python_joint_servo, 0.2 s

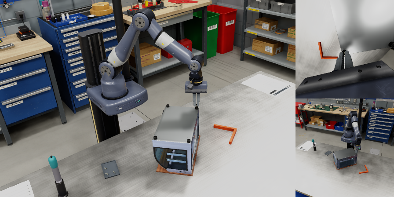R joints -33 45 79 -3 55 -102, 489 264 229, 4 -3 -100, -68 -73 0, 6. Torso joints 590. Base. Camera 1556 -665 1088, -75 44 -50, 55 83 -9
arm.servo_j([-0.570, 0.783, 1.377, -0.054, 0.966, -1.788])
arm.gripper.move(0.006)
torso.move(0.590)
base.move(0.000, 0.000, 0.000)

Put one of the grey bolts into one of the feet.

arm.servo_j([-0.567, 0.788, 1.375, -0.054, 0.963, -1.791])
arm.gripper.move(0.000)
